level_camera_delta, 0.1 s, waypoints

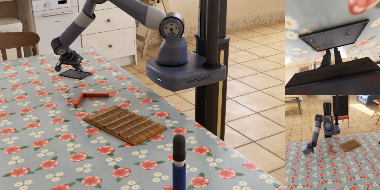R -361 740 2095, 27 74 61, -91 0 41, 14. Base. Camera 773, -1 40 92, 100 3 0

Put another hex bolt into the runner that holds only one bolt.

R498510500500502500510 B500500500
